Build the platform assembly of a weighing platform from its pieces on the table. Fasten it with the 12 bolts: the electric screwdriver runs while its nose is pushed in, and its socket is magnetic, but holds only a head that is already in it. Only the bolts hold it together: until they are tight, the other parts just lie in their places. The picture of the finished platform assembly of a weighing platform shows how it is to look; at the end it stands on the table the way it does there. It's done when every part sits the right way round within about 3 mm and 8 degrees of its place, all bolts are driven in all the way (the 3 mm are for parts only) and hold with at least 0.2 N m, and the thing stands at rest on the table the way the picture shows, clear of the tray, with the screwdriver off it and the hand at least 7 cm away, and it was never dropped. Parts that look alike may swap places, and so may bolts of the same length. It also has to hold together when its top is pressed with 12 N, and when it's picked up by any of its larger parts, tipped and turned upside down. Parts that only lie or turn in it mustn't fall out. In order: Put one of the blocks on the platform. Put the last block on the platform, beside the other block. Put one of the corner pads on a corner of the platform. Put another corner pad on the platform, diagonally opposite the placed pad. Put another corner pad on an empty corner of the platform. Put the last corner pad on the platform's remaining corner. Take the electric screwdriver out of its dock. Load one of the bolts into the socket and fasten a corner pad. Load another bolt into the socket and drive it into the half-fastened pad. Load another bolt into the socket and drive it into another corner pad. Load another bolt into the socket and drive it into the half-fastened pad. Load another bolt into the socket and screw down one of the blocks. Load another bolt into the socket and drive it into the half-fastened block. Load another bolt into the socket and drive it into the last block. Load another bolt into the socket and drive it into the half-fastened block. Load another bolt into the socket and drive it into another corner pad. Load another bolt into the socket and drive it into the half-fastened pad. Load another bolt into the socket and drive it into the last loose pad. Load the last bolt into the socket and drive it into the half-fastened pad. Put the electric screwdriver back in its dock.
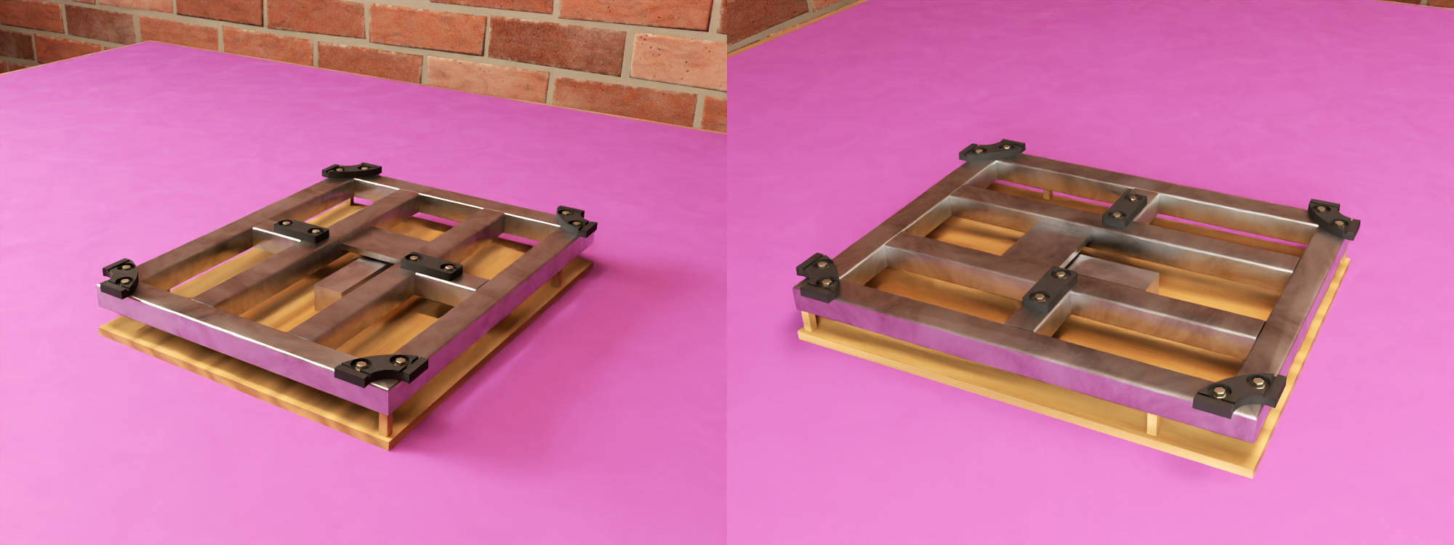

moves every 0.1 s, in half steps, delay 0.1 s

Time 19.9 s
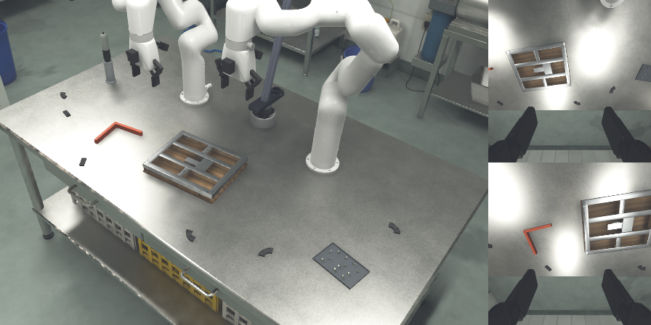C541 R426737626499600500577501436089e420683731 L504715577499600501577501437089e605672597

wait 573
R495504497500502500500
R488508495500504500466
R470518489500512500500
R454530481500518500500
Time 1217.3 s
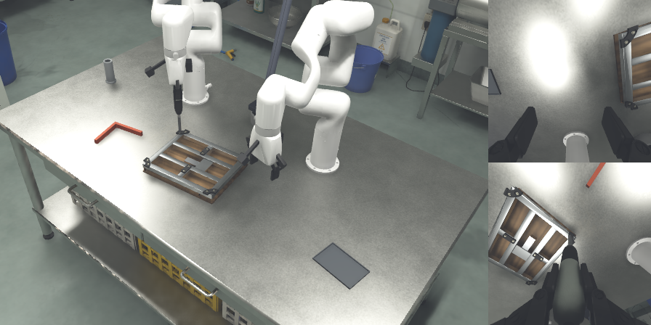C541 R450756634500600499485502599031e456675740 L526766546500600499435501576089e584673630

R498500501
R500502500
hold
R499500498
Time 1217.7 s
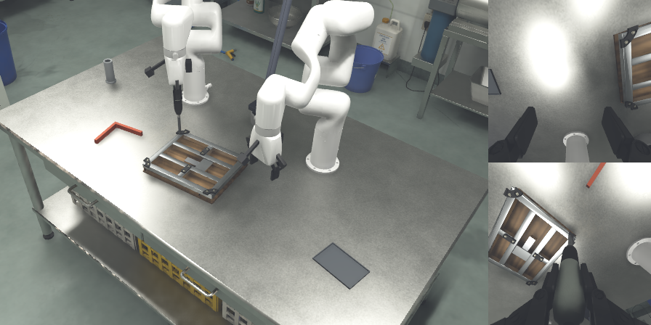C541 R450756634500600498485502599031e456675740 L526766546500600499435501576089e584673630

R500498500
hold
R501496502
R501496502
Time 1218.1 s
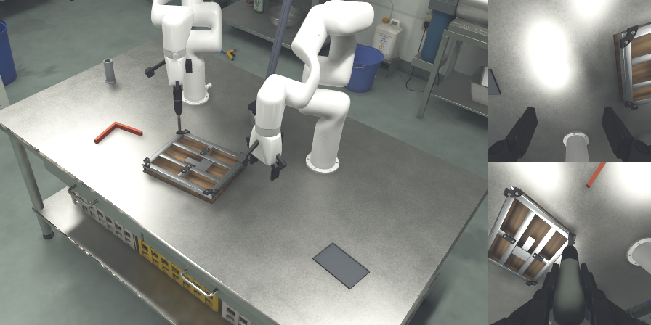C541 R450756634500600498485502599031e456675740 L526766546500600499435501576089e584673630

hold
R499496498
hold
hold
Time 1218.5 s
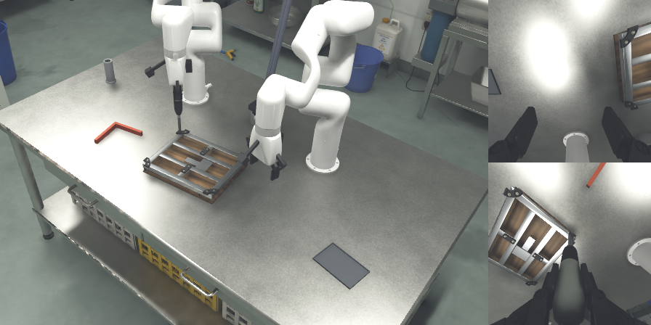C541 R450756634500600498485502599031e456675740 L526766546500600499435501576089e584673630

R500496500500488500500
R500498500500472500500
R500498500500494500500
R500498500500542500500
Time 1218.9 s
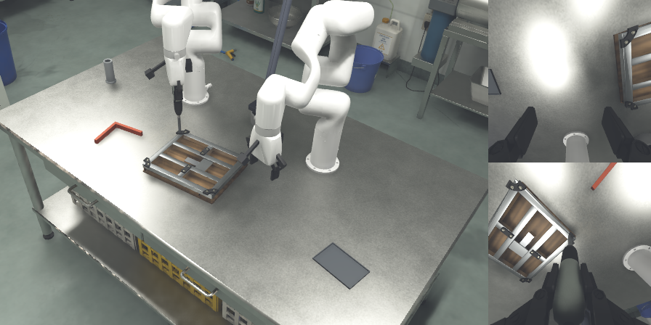C541 R450756634501600498474502597031e455675740 L526766546500600499435501576089e584673630

R500500500501536502500
R500500500500488500500e490500501
R500500500500472500500
R501502502500494500500
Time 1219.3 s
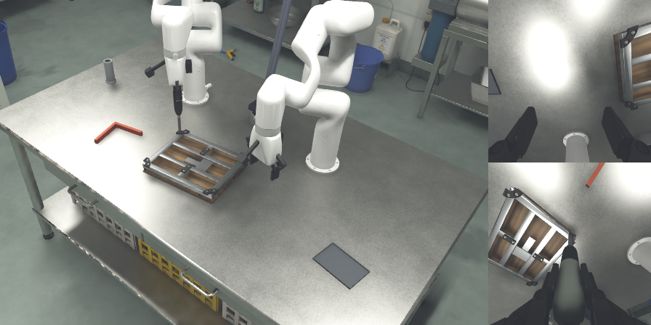C541 R450756634501600498483502599031e456675740 L526766546500600499435501576089e584673630

R502502501501506502500
hold
R500502500500502500500
hold
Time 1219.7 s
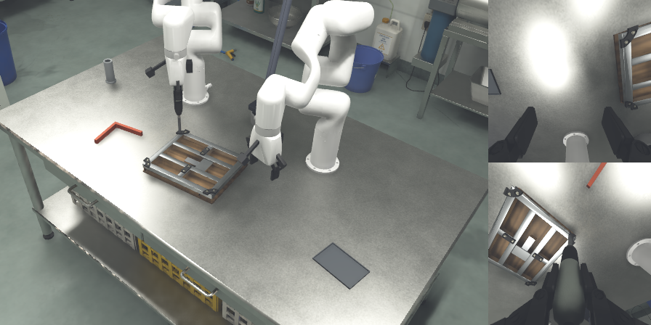C541 R450756634500600498485502599031e455675740 L526766546500600499435501576089e584673630

hold
hold
hold
hold
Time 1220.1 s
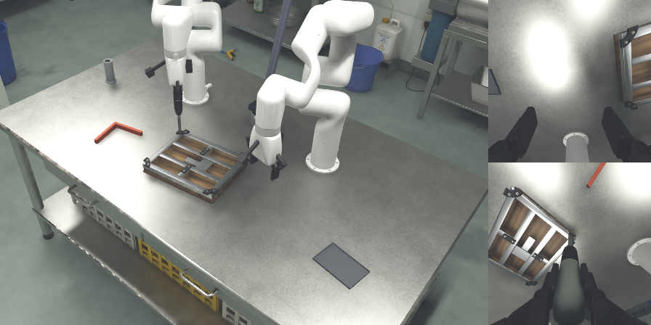C541 R450756634500600498485502599031e455675740 L526766546500600499435501576089e584673630

hold
hold
hold
hold
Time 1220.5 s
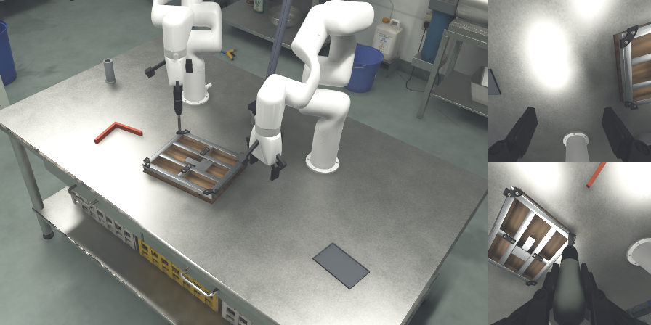C541 R450756634500600498485502599031e456675740 L526766546500600499435501576089e584673630

hold
hold
hold
hold
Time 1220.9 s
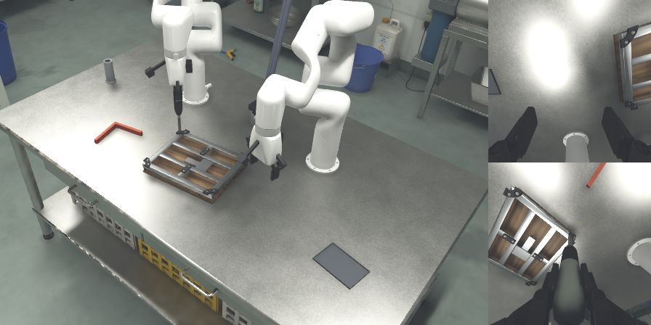C541 R450756634500600498485502599031e455675740 L526766546500600499435501576089e584673630

hold
hold
hold
hold
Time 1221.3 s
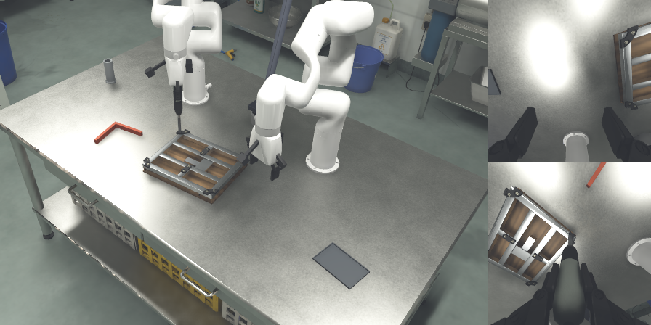C541 R450756634500600498485502599031e455675740 L526766546500600499435501576089e584673630

hold
hold
hold
hold
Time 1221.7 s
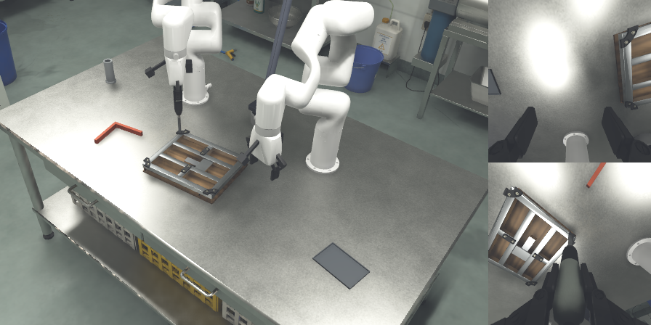C541 R450756634500600498485502599031e455675740 L526766546500600499435501576089e584673630

hold
hold
hold
hold
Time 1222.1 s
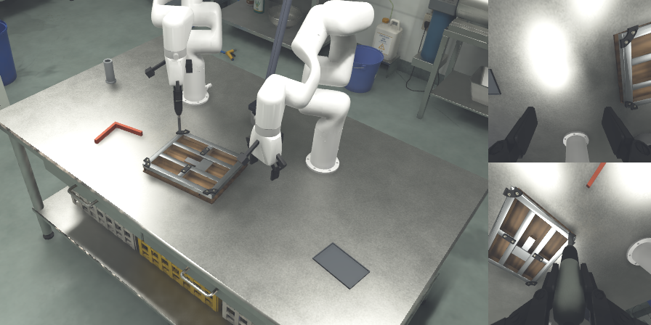C541 R450756634500600498485502599031e455675740 L526766546500600499435501576089e584673630

hold
hold
hold
hold
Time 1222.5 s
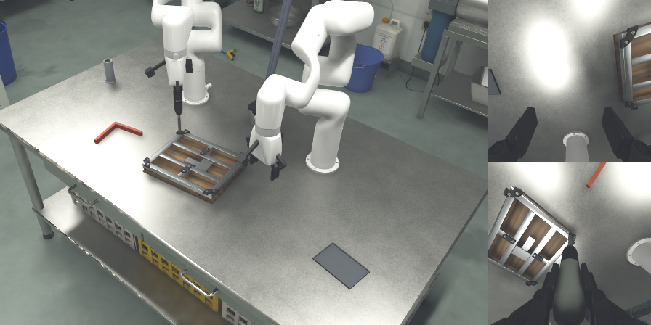C541 R450756634500600498485502599031e455675740 L526766546500600499435501576089e584673630

hold
hold
hold
hold
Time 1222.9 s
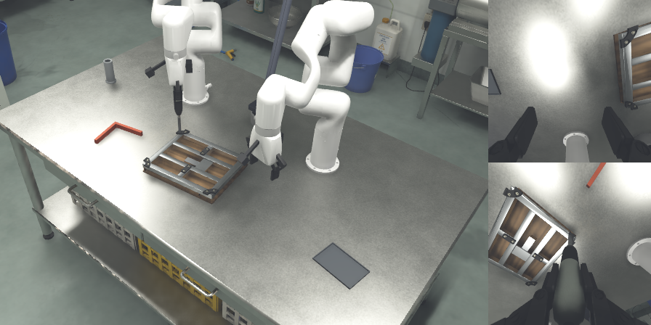C541 R450756634500600498485502599031e455675740 L526766546500600499435501576089e584673630

hold
hold
hold
hold
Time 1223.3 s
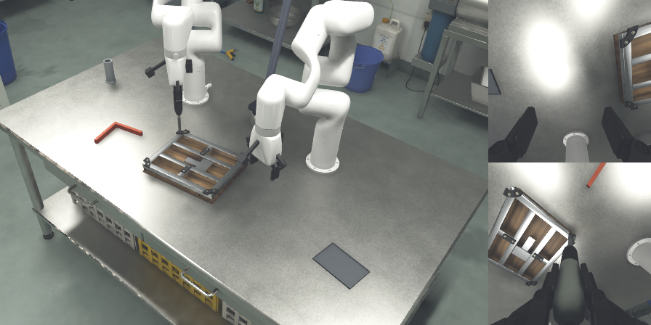C541 R450756634500600498485502599031e455675740 L526766546500600499435501576089e584673630

hold
R500504500
R500508500
R501510502
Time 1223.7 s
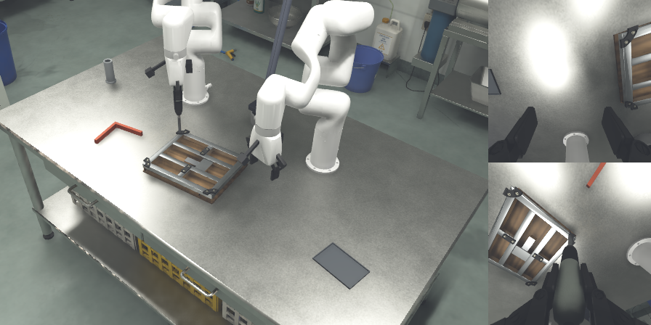C541 R450757634500600498485502599031e456675740 L526766546500600499435501576089e584673630

R499510502
R501512502
R500514500
hold
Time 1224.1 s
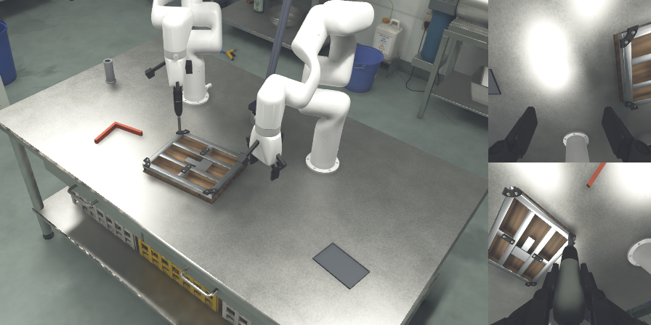C541 R450758634500600498485502599031e456675740 L526766546500600499435501576089e584673630

R500512500
hold
hold
hold
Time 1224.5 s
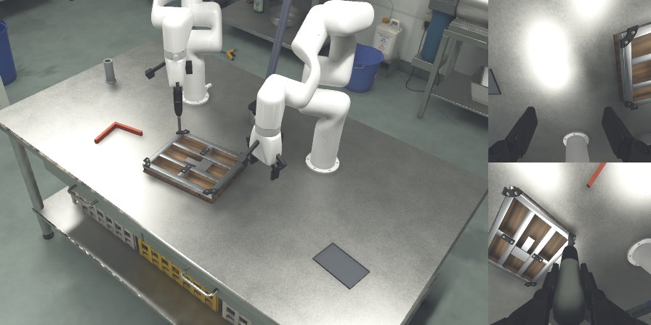C541 R450758634500600499485501599031e456675739 L526766546500600499435501576089e584673630

R499512502
hold
hold
hold
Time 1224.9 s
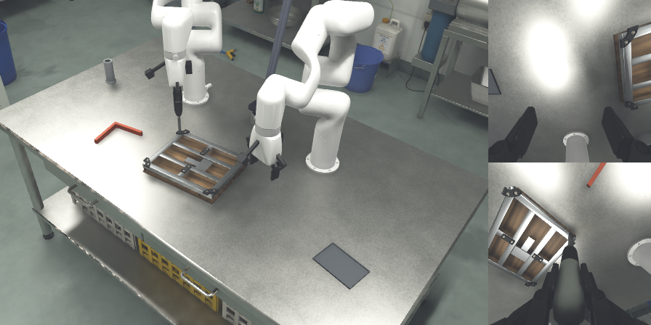C541 R450758634500600499485501599031e456675739 L526766546500600499435501576089e584673630

hold
R499514502
hold
hold
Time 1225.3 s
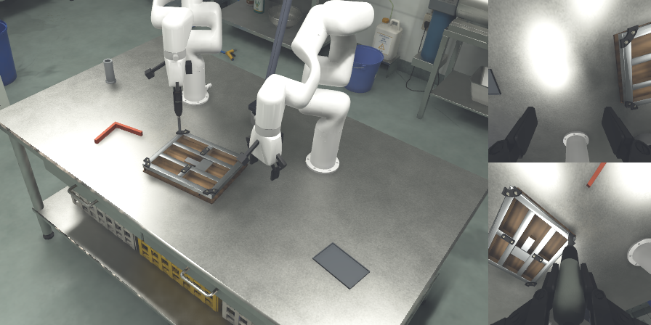C541 R450758634501600499485501599031e456675739 L526766546500600499435501576089e584673630

hold
hold
R501514502
hold
hold
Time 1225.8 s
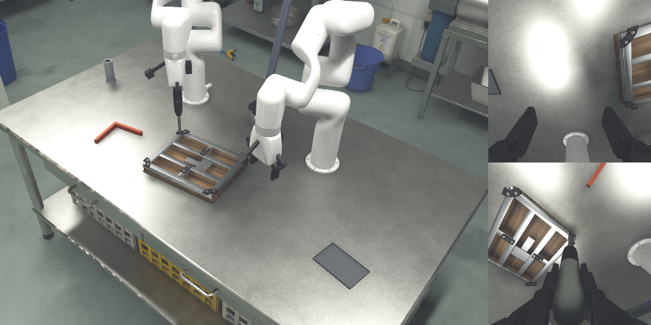C541 R450758634501600499485501599031e456675739 L526766546500600499435501576089e584673630

hold
hold
hold
hold
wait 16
